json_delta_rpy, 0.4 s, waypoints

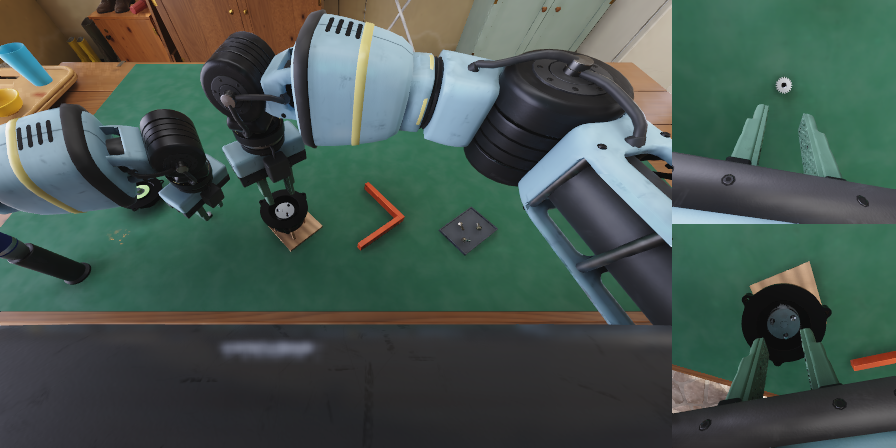R 479 107 132, -1 1 -100, 57 -82 -1, 33. L 498 279 51, 13 22 -97, 87 -50 0, 31. Head 0 59. Camera 196 0 490, 51 0 -86, 0 -100 0

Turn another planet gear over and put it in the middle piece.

{"right": {"position": {"x": 0.3, "y": -0.3, "z": -0.2}, "rotation": {"roll": 0.0, "pitch": 0.0, "yaw": -0.1}}, "left": {"position": {"x": 12.4, "y": 30.9, "z": -29.5}, "rotation": {"roll": 13.5, "pitch": -7.3, "yaw": -0.9}}}
